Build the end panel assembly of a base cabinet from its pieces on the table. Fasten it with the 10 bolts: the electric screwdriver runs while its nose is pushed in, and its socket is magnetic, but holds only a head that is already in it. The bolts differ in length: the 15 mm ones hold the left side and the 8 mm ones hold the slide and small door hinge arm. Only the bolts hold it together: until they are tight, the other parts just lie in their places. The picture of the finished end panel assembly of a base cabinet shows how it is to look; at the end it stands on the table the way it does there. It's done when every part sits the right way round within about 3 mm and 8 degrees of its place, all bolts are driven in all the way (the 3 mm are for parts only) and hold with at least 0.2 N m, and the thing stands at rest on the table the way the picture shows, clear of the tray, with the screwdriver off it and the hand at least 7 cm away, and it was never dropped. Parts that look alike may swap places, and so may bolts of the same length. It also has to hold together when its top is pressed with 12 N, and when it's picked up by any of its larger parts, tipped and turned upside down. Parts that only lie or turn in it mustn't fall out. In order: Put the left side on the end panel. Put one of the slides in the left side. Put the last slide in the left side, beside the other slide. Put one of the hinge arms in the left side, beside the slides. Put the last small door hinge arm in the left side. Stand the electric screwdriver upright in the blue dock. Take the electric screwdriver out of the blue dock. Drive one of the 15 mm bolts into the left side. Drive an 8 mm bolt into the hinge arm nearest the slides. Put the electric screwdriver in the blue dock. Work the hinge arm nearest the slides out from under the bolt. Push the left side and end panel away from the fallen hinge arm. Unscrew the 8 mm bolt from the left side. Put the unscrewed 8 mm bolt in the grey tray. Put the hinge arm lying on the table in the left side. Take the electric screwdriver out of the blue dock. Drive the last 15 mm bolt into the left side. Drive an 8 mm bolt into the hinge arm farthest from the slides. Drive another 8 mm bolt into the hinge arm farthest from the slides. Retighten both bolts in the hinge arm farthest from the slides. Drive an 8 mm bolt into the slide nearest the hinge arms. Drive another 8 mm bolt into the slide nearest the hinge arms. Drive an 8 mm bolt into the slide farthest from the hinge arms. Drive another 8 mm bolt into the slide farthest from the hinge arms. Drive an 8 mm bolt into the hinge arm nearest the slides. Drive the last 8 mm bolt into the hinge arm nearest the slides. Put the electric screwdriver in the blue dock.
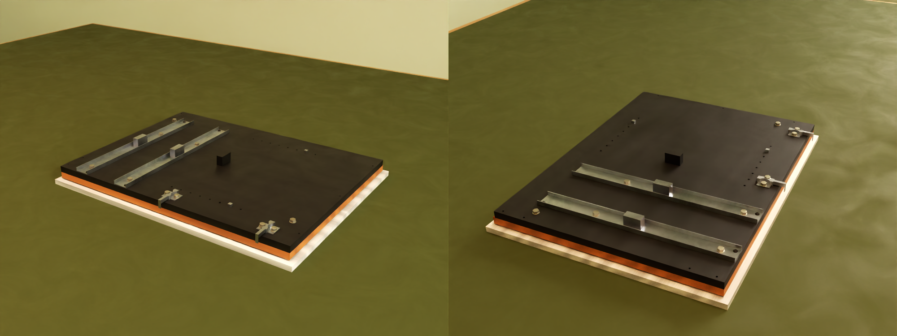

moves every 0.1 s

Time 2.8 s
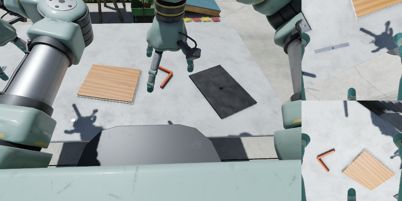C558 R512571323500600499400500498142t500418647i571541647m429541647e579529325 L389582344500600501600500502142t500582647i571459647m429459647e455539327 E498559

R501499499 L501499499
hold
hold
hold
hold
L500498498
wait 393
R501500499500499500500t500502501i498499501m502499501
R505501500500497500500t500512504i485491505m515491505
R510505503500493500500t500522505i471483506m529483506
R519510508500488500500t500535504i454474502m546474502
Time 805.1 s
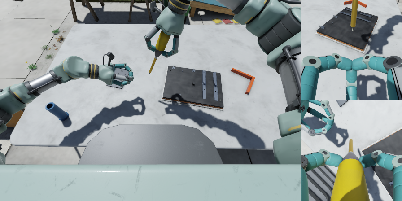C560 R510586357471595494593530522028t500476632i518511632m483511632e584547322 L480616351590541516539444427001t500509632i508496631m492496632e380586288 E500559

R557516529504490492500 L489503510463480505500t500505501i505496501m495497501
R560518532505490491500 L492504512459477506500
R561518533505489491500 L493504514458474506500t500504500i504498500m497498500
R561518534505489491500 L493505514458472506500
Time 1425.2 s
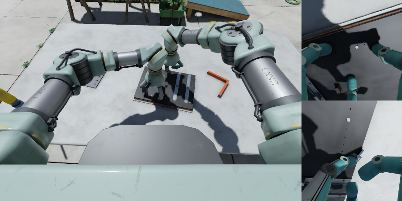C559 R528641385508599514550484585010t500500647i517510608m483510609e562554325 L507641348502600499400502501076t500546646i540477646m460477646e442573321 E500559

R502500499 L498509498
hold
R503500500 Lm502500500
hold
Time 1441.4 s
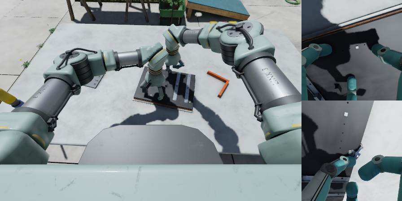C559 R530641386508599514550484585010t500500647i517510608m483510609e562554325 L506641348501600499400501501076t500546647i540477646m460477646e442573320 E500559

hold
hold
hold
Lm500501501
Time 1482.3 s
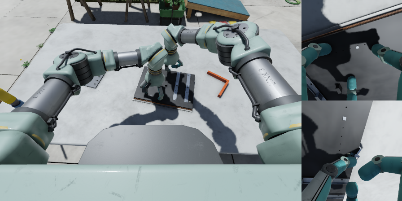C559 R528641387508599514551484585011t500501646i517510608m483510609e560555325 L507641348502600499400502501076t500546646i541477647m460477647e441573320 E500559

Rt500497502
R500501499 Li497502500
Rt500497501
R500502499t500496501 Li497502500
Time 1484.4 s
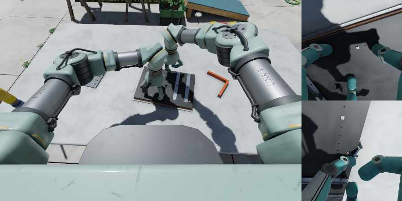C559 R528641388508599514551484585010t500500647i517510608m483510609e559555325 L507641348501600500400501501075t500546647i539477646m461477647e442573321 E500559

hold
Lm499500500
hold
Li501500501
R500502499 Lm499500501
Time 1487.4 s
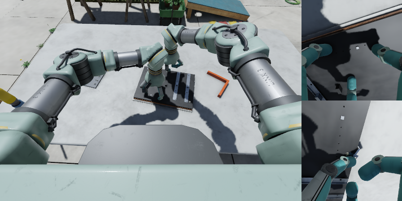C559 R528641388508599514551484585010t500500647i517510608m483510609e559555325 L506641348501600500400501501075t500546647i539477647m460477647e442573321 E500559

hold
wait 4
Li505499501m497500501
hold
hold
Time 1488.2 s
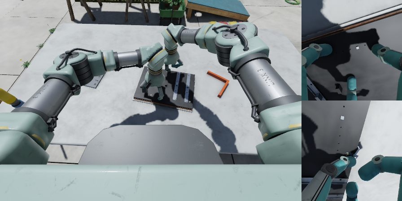C559 R528641388508599514551484585010t500500647i517510608m483510609e559555325 L507641348501600500400501501075t500546647i539477647m460477647e442573321 E500559

Li505498501
hold
hold
hold
hold
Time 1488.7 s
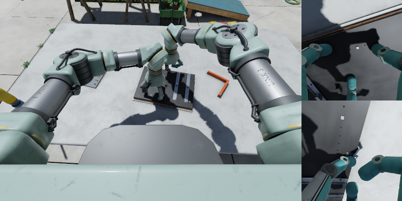C559 R528641388508599514551484585010t500500647i517510608m483510609e559555325 L507641348501600500400501501075t500546647i539477647m460477647e442573321 E500559

hold
hold
Li506498501
Rt500494502
hold
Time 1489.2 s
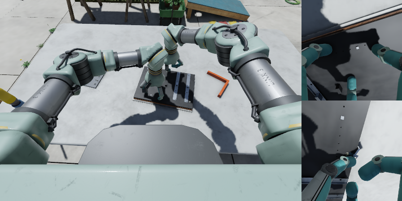C559 R528641388508599514551484585010t500500646i517510608m483510609e559555325 L507641348501600500400501501075t500546647i539477647m460477647e442573321 E500559

hold
R500502498
Rt500495503
hold
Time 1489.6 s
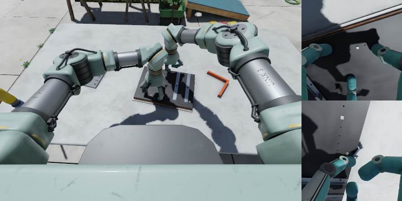C559 R528641388508599514550484585010t500500646i517510608m483510609e559555325 L506641348501600500400501501075t500546647i540477647m460477647e441573321 E500559

Lm496500500
hold
Rt500495503
R500501497 Li506498501
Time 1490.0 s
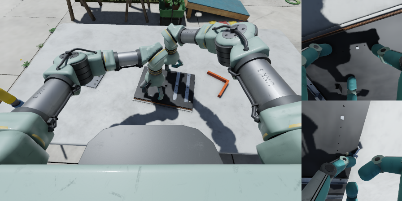C559 R528641388508599514550484585010t500500646i517510608m483510609e559555325 L506641348501600500400501501076t500546647i540477647m460477646e442573321 E500559

R500499497
R499498496 Lm497500501
R499497497t500495503
hold
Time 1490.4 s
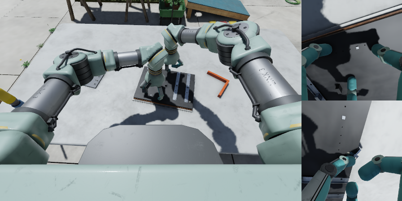C559 R528640387508599514550484585011t500498647i517510608m483510609e560554325 L506641348501600500400501501076t500546647i540477647m460477646e442573320 E500559

hold
R499499498t500498502 Li507498501
hold
hold
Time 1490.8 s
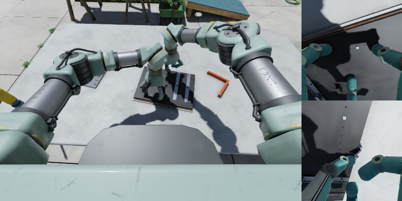C559 R528640387508599514551484585011t500499648i517510608m483510609e560554325 L506641348501600500400501501076t500546647i540477647m460477646e441573320 E500559

hold
Rt500497501 Lm498500501
hold
hold
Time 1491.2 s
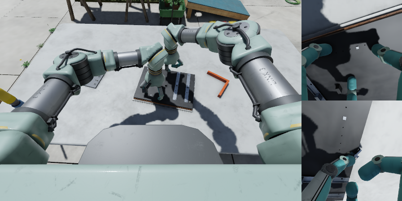C559 R528640387508599514551484585011t500498648i517510608m483510609e560554325 L506641348501600500400501500076t500546647i540477647m460477646e441573320 E500559

Rt500498500
Rt500499500 L498508498
L498506498t500500501i507497501
Rt500500499 L498503497
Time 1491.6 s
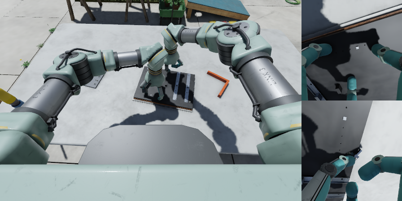C559 R528640387508599514551484585011t500498648i517510608m483510609e560554325 L506641348501600500400501500076t500546647i540477647m460477647e441573320 E500559

L498500497
Rt500501499 L498499497
L498498497t500501500
Li504499500
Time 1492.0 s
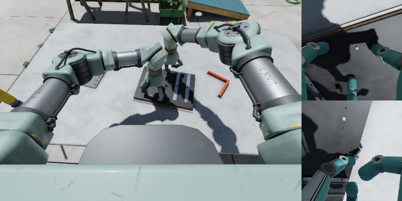C559 R528640386508599514550484585011t500499647i517510608m483510609e560554324 L506640347501600499400501501081t500546647i545475647m458477647e441573320 E500559

Rt500501500 Lt500501499i501500500
L499497499t500500499i498501500m501501500
Li495502500
L500499499i495502499
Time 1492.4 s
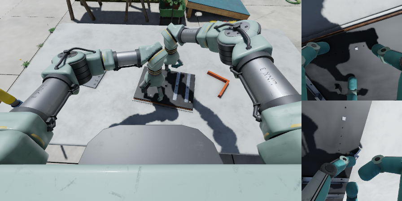C559 R528640386508599514551484585010t500500647i517510608m483510609e560554324 L506640346501600499400501501079t500546646i543476647m459477647e441572320 E500559

Lm502500499
Rt500501500
Li499500500
hold
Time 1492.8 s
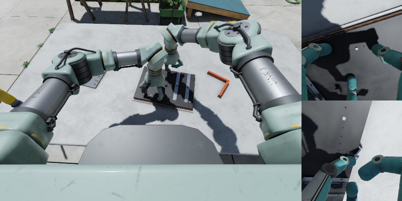C559 R528640386508599514551484585010t500500647i517510608m483510609e560554324 L506640346501600499400501501076t500546646i540477646m460477646e441573320 E500559

R500498497
R499497495
R498496493
R498496492
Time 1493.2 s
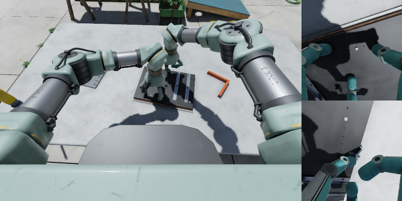C559 R528640385508599514550484585010t500500647i517510608m483510609e561553324 L506641346501600499400501501076t500546646i540477647m460477646e441573320 E500559

R498496493
hold
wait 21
R500499499
hold
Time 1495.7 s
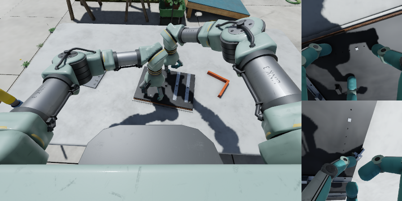C559 R527639384508599514550484585010t500500647i517510608m483510609e561552324 L506641346501600499400501501076t500546646i540477647m460477646e441573320 E500559

R499500499
R499500499
hold
hold
hold
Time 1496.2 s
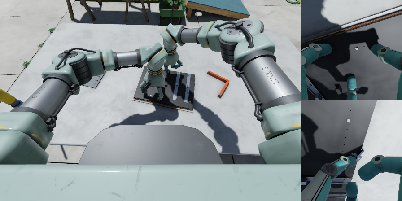C559 R527640385508599514551484585010t500500647i517510608m483510609e561553324 L506641346501600499400501501076t500546646i540477647m460477646e441573320 E500559

R500499498
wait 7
R500499499
R501500500
R501501500
R502501501
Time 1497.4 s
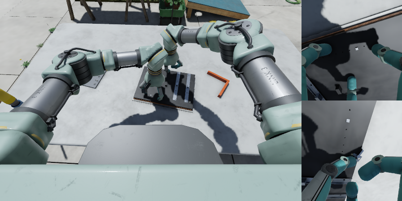C559 R527640385508599514551484585010t500501647i517510608m483510609e561553324 L506640346501600499400501501076t500546646i540477647m460477646e441573320 E500559

R502502501
Rt500499500
R501501500
hold
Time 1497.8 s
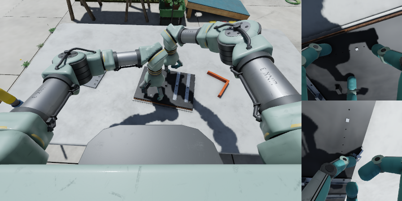C559 R527640386508599514551484585010t500500646i517510608m483510609e560554325 L506640347501600500400501501076t500546646i540477647m460477646e441573320 E500559

hold
R501501500
hold
Rt500500501
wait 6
R501501499
hold
hold
hold
Rt500499501
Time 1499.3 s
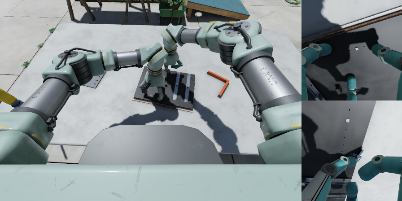C559 R527640385508599514551484585010t500501647i517510608m483510609e560553324 L506640347501600499400501501076t500546646i540477647m460477646e441573320 E500559

hold
hold
hold
Rt500498501
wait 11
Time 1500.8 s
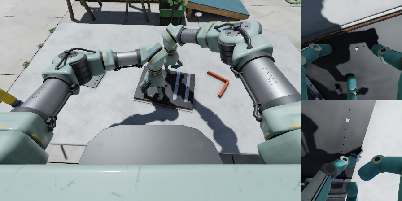C559 R527640385508599514551484585010t500500647i517510608m483510609e560553324 L506640347501600499400501501076t500546646i540477647m460477646e441573320 E500559

hold
hold
R501502500
hold
R502502501
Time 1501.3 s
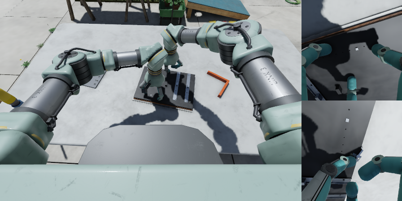C559 R527640386508599514551484585010t500500647i517510608m483510609e560554324 L506640347501600500400501501076t500546646i540477647m460477646e441573320 E500559

hold
hold
hold
R502503500
